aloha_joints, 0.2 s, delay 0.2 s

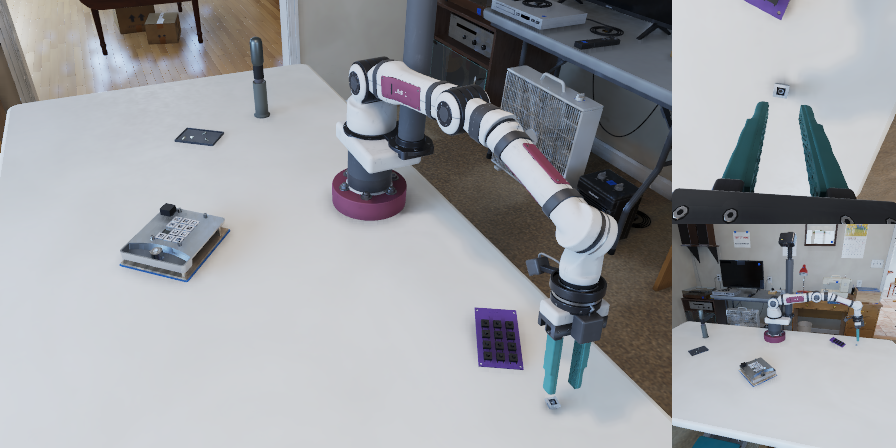R joints -93 74 33 -23 74 -9, -22 618 56, 3 19 -98, -99 13 0, 30. Camera 478 984 721, -30 -75 -59, -93 38 0
[-1.622, 1.284, 0.575, -0.399, 1.286, -0.159, 0.38]

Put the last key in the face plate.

[-1.620, 1.341, 0.538, -0.407, 1.267, -0.078, 0.38]
